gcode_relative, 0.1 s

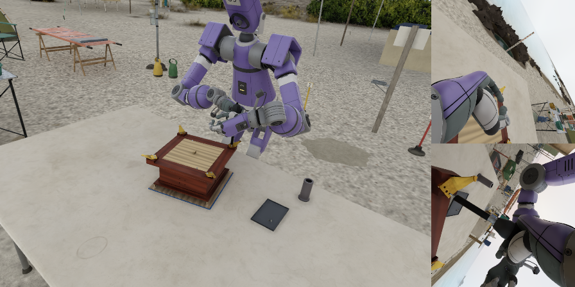R 421 211 286, 86 49 -11, -50 86 -7, 0, tips 12 51 117, 20 33 117, 7 41 72, -10 39 69. L 524 185 336, -13 -98 -17, -90 5 43, 3, tips 17 -34 107, 18 -60 108, 6 -43 74, -10 -40 66. Base. Camera 1281 745 763, -71 -51 -49, -61 79 7

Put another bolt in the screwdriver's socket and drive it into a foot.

T1 G91 G1 X0.4 Y-0.3 Z0.5
T1 M100 (index) -0.1 -1.4 -0.6
T2 G91 G1 X0.0 Y0.0 Z0.0 A0.0 B0.0 C0.0 S2.6
